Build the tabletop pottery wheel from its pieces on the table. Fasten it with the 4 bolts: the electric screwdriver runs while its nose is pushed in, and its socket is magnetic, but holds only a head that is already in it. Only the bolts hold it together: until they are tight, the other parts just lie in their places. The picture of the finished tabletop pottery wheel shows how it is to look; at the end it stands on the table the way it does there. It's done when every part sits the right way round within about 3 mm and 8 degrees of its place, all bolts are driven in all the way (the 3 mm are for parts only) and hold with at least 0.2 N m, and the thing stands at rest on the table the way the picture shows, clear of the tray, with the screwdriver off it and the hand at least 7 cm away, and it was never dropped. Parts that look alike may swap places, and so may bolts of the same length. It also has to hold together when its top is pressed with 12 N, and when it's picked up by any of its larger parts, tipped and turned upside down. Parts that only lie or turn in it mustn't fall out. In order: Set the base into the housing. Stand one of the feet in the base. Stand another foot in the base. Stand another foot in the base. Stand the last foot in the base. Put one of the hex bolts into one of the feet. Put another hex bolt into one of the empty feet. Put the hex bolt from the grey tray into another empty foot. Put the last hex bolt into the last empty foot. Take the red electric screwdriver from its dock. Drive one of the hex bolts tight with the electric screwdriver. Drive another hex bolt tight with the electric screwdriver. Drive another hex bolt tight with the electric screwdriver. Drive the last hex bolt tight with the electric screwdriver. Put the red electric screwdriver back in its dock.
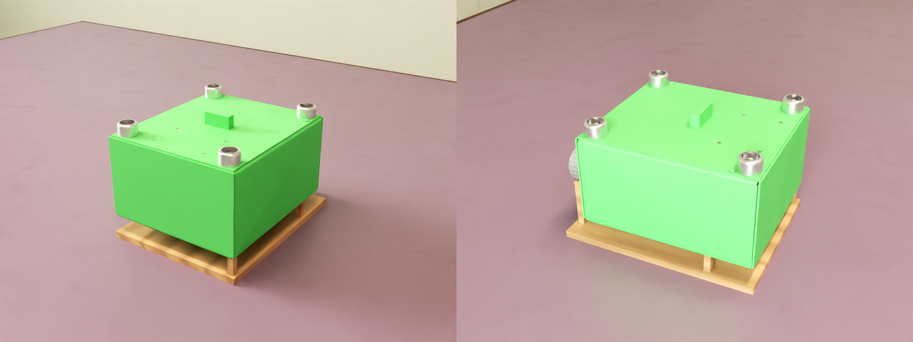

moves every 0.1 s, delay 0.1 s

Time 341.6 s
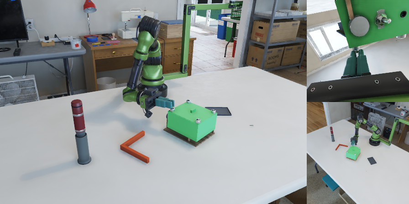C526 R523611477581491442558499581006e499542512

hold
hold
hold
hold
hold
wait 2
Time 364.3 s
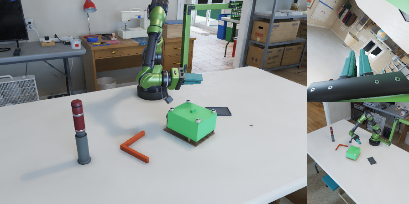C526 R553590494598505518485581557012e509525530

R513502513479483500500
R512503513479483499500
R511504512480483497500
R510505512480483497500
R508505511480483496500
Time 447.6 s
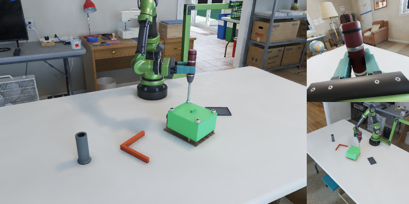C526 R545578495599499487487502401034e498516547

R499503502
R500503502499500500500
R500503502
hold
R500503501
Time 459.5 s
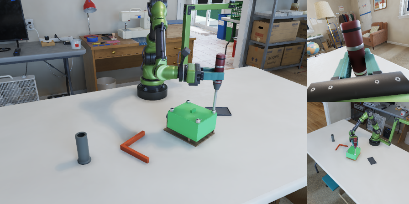C526 R568577473599499488488499401034e507522535

hold
hold
hold
hold
R501504500
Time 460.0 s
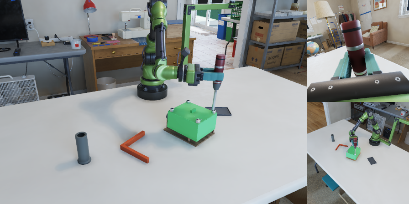C526 R568577473599499488488500401034e507522535

hold
hold
hold
R500504500
hold
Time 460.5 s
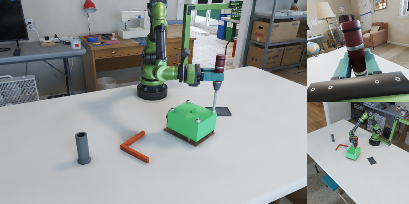C526 R568578473599498488488500401034e507523534

R500504500
R500504500
R500505500
hold
hold
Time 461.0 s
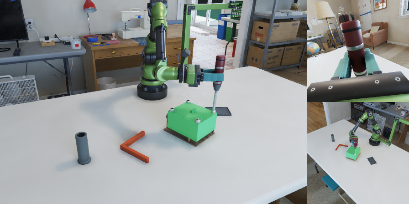C526 R568578473599498488488500401034e507523534

hold
hold
R500505500
hold
hold
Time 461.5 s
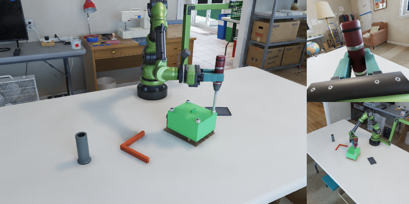C526 R568578473599498488488500401034e507523534

hold
hold
hold
R500505500
hold
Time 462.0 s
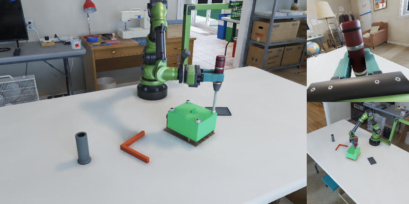C526 R568579473599498488488500401034e507523534

hold
hold
hold
hold
hold
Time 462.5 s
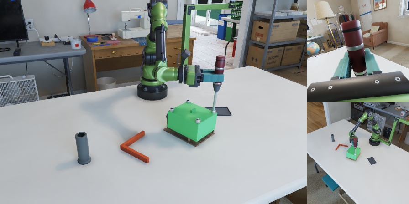C526 R568579473599498488488500401034e508523533

R500505501
hold
hold
R500504500
hold
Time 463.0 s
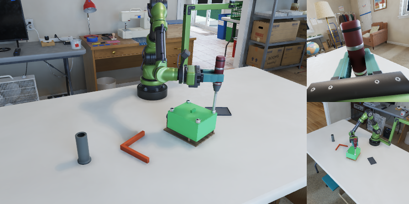C526 R568579473599498488488500401034e508523533

R500505500
hold
hold
hold
hold
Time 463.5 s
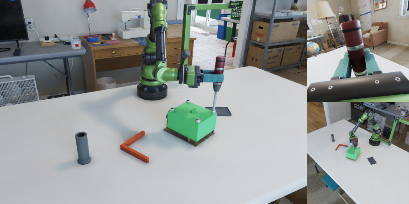C526 R568579473599498488488500401034e508523533

hold
hold
R500505500
hold
hold
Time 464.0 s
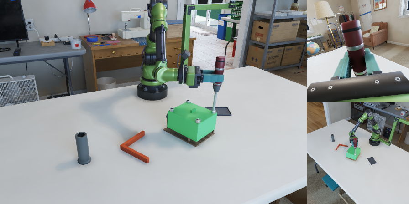C526 R568579473599498488488500401034e508523533

hold
hold
hold
hold
R500505500
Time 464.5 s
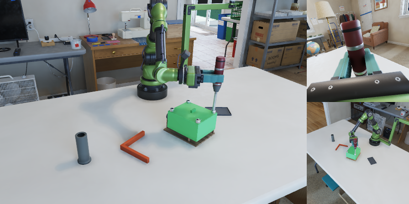C526 R568579473599498489489500401034e507523533

hold
R500504500
hold
hold
hold
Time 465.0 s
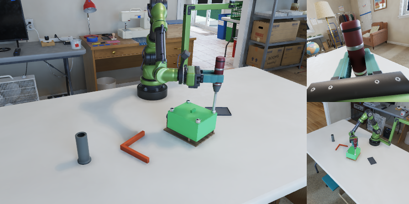C526 R568579473599498488488500401034e507523533

hold
R500505500
hold
hold
hold
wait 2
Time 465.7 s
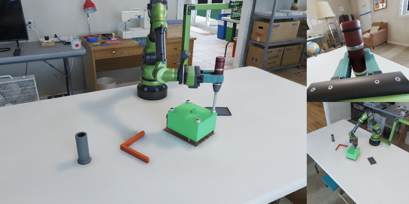C526 R568580473599498488488500401034e507523533

hold
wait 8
Re492500498
hold
R500504500
hold
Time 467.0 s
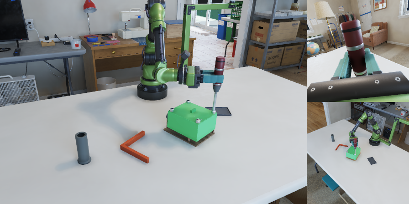C526 R568580473599498488488500401034e505523533

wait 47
R500503501
R500502501
R500500500
R500498500
R500496500
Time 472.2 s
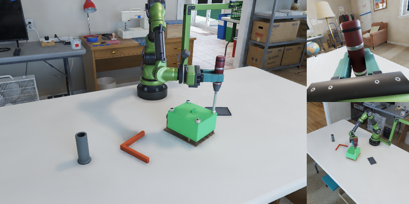C526 R568579473599498488488500401034e505523533

R500492500
R498489497500500501500
R495490495
R490492487500500501500
R483493479
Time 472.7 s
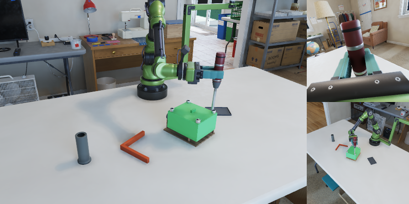C526 R566574471599500488488499401034e505522535

R477496472501500501500
R474498467501500502500
R477500470
R482501477500501501500
R489502486
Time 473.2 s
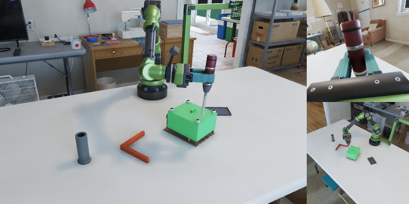C526 R555574457599503488488500401034e502527528

R495502494
R498502498500500500500
hold
hold
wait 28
R500501500
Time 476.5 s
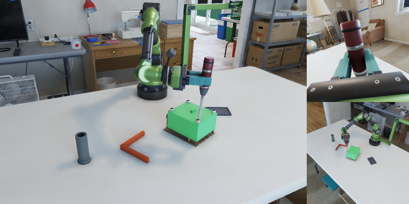C526 R552575454599504488488500401034e501529525

R500503500
R500505500
R500505500
R500505500
R500505500
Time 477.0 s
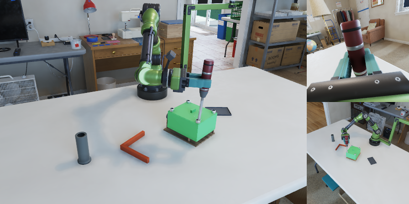C526 R552577454599503488488500401034e500530524

R500507500
hold
hold
hold
hold
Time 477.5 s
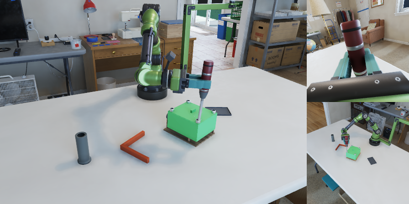C526 R552578454599504488488499401034e500530523

hold
R501505501
hold
hold
hold
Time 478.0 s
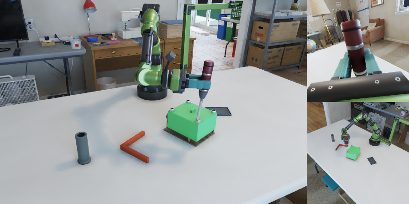C526 R552578454599504488488500401034e500530524

hold
R499505500
hold
hold
R500505500
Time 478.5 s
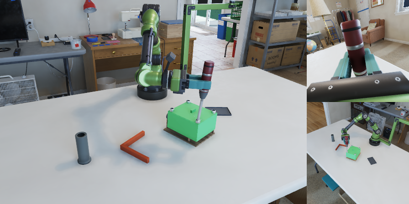C526 R552578454599503488488500401034e500530523

hold
hold
hold
hold
R500505501
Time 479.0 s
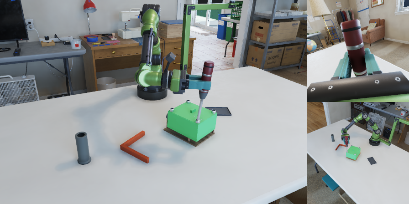C526 R552578454599503488488500401034e500530523

hold
hold
hold
R501505500
hold
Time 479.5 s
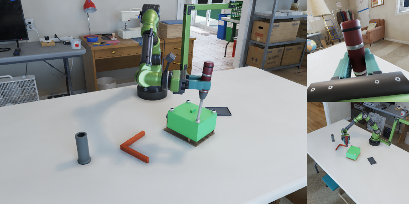C526 R552579454599503488488500401034e500530523

hold
hold
hold
R500505500
R499505500
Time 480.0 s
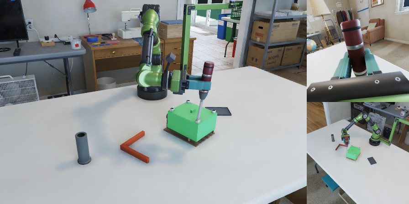C526 R552579454599503488488500401034e500530523

R499504501500500499500
R498504501
R497505501500500499500
R497505501500500499500
R496504501500500499500
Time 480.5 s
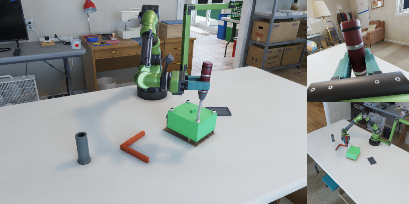C526 R551579454599500488488500401034e499531522

R496504501500500499500
R496505501500500499500
R497505501
R497505500500500500500
hold
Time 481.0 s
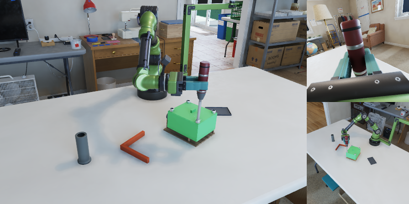C526 R550579454599496488488500401034e498532521

R498505501
R499505501
R499506500
hold
hold
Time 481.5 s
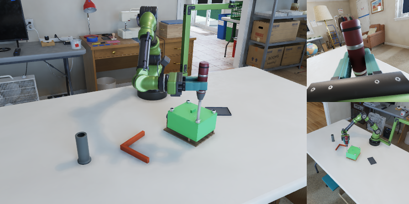C526 R550579454599496488488500401034e498532521

hold
hold
hold
hold
R499506501
